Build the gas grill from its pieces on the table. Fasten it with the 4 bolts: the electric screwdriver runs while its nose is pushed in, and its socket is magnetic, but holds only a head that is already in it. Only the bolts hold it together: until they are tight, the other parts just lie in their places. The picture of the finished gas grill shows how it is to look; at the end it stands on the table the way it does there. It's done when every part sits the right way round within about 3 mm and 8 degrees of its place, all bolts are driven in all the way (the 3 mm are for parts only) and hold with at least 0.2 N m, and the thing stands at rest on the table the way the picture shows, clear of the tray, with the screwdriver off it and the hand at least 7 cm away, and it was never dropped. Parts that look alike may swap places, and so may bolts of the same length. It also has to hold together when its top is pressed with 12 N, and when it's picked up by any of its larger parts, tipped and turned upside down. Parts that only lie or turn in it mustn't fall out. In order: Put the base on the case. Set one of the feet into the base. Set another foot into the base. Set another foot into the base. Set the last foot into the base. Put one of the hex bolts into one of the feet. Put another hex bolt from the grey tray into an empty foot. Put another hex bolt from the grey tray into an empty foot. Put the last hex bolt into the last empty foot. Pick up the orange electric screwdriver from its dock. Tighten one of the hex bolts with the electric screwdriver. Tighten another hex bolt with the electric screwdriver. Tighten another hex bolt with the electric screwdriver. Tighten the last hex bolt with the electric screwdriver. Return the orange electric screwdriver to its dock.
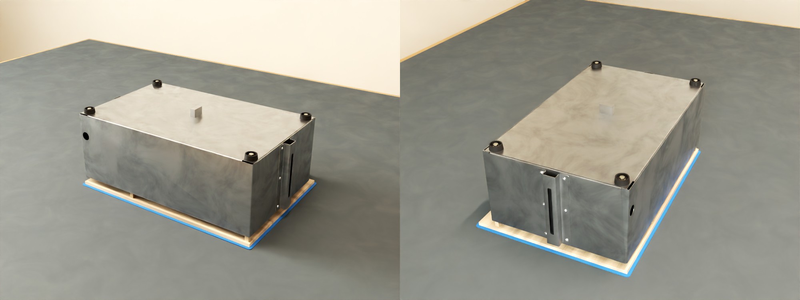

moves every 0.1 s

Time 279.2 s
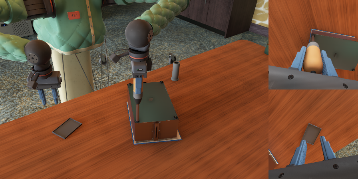C534 R417645439501600502401501485034e295571464 L503626440498600500492500600035e554564555

L500499502
L501494502
L504489503
L512485504e499498500
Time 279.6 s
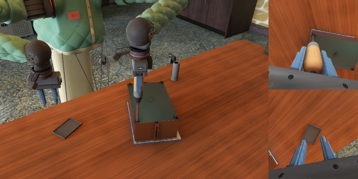C534 R417645439501600502401501486034e295571464 L504625440497600499492500600035e554564556

L522480506
L533484507
L544490507e509504507
L549494507
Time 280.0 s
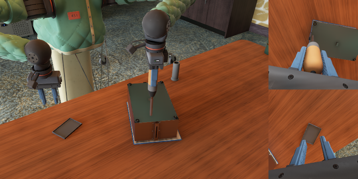C534 R417645439501600502401501485034e295571464 L520619442498600499492501600035e559561561

L550495507e509506508
L546497507
L537496506
L526495505
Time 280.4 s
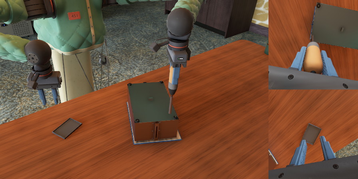C534 R417645439501600502401501486034e295571464 L538618445497600499492501600035e564562568

L516496504e498503496
L508496503
hold
hold
hold
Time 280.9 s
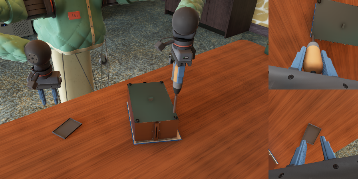C534 R417645439501600502401501485034e295571464 L540618445498600499492501600035e565562569

hold
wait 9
L501499502
L503502502
L506505502
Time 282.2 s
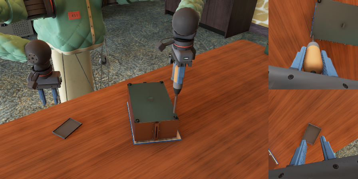C534 R417645439501600502401501486034e295571464 L541618445498600499492501600035e566562569

L506507502500501501500
L504508502
L501505502500500500500
L500502502
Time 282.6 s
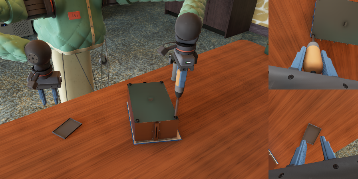C534 R417645439501600502401501486034e295571464 L543623445497600499492500600035e567565569

L499499502
L500499502
L501498502
L502498501
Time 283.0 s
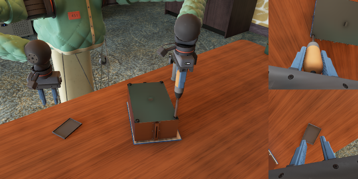C534 R417645439501600502401501485034e295571464 L543623445497600499492500600035e567565570

L502498502
L500498504
L498497504
L497497503
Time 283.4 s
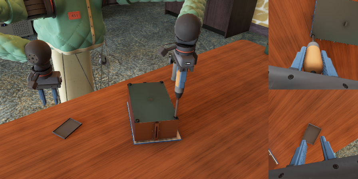C534 R417645439501600502401501486034e295571464 L543623446497600499492501600035e567565570

L497497502
L497498501
L499498499
L500498498
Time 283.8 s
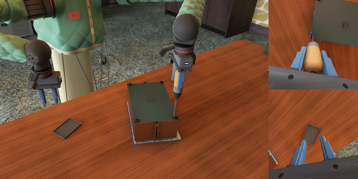C534 R417645439501600502401501486034e295571464 L541623445497600499492500600035e567565569

L502498499
L503498500
L503498502
L502499503
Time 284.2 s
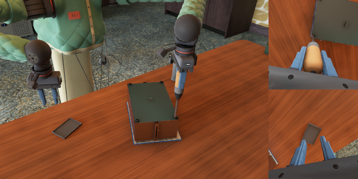C534 R417645439501600502401501486034e295571464 L542623445497600499492500600035e566565569

L501499503e495503493
L500500503
L500501503
L500503502
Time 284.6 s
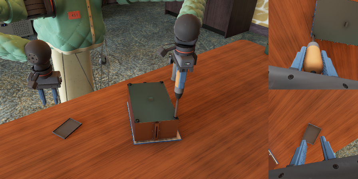C534 R417645439501600502401501486034e295571464 L542623445497600499492501600035e567565569

L500504502
L500504501
hold
L501504500
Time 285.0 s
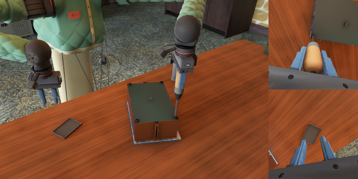C534 R417645439501600502401501485034e295571464 L543624445497600500492499600035e566565569

L501504501
hold
L501504504
L500504503
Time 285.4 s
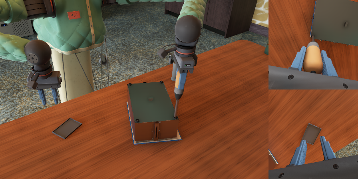C534 R417645439501600502401501486034e295571464 L543624445497600500492500600035e567566569

hold
L498504500
hold
hold
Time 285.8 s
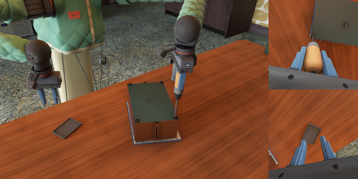C534 R417645439501600502401501486034e295571464 L542624445497600500492500600035e566566569

hold
hold
hold
L501502503
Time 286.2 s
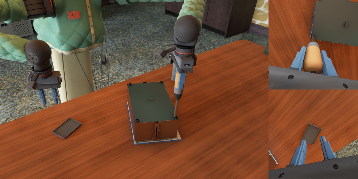C534 R417645439501600502401501486034e295571464 L542624445497600500492500600035e566566569

L501499502
L500496501
L500495501
L500496502
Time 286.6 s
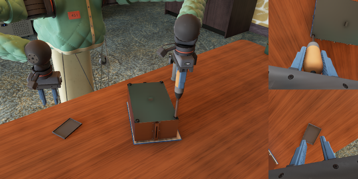C534 R417645439501600502401501485034e295571464 L543623445498600499492500600035e567565569

L500496502
L500496501
L502497501
L502498500
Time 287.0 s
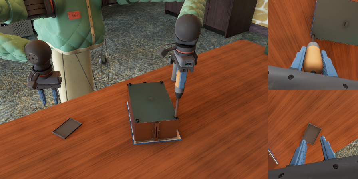C534 R417645439501600502401501485034e295571464 L543623445497600499492500600035e567565569

L499498499
L497497500
L497497502
L498497503
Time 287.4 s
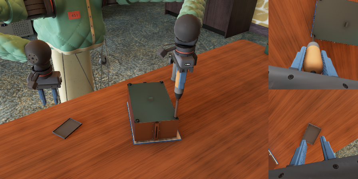C534 R417645439501600502401501485034e295571464 L542623444497600499492500600035e566565569

L498497504e495502493
L499497505
L500497506
L502497505
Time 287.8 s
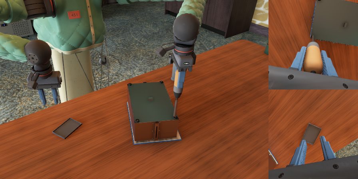C534 R417645439501600502401501486034e295570464 L542623446497600499492501600035e567564570

L503497503
L503498501
L503499499
hold
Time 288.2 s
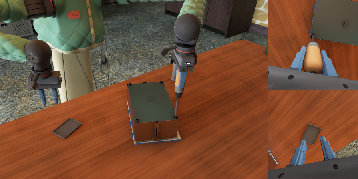C534 R417645439501600502401501486034e295570464 L543623446497600499492500600035e567565570

L499498500
L498500501
L499502501
L500503502
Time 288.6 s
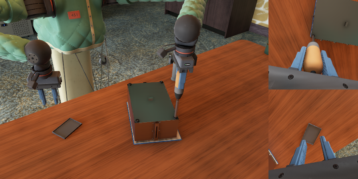C534 R417645439501600502401501486034e295570464 L543624445498600499492500600035e567565569

L499502502
L500504502
L500504501
hold
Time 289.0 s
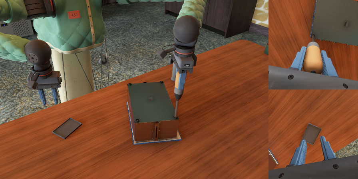C534 R417645439501600502401501486034e295570464 L542625445498600499492500600035e567566569

L500503502
hold
L500503503
hold
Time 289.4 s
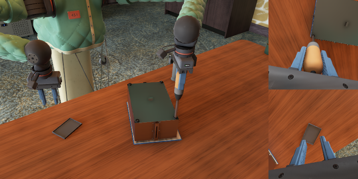C534 R417645439501600502401501486034e295570464 L542625445498600499492501600035e567566569

L500503502
L500503501
hold
hold
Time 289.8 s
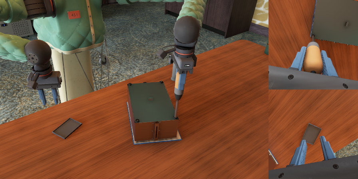C534 R417645439501600502401501486034e295570464 L542625445498600500492500600035e567566569

hold
hold
hold
L500503502
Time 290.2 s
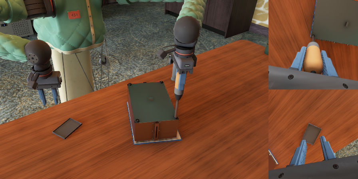C534 R417645439501600502401501486034e295570464 L542625445498600499492500600035e567566569

hold
L500503502
hold
hold
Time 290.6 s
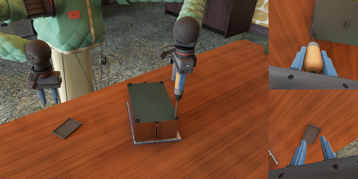C534 R417645439501600502401501485034e295570464 L542625445498600499492500600035e567566569

hold
hold
hold
hold
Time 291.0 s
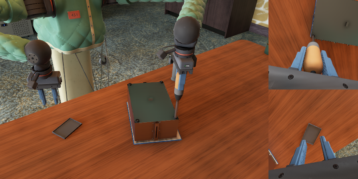C534 R417645439501600502401501486034e295570464 L542625445498600499492500600035e567566569

hold
hold
L499503502
hold
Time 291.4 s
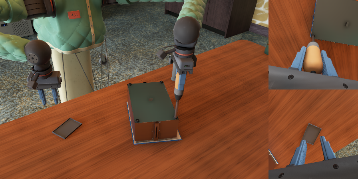C534 R417645439501600502401501486034e295570464 L542625445498600499492500600035e567566569

L500503502
hold
hold
L500503502
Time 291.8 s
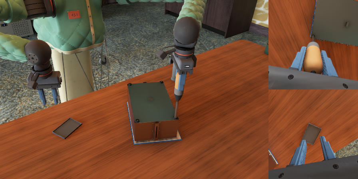C534 R417645439501600502401501486034e295570464 L542626445498600499492500600035e567566569

hold
hold
L500503502
hold
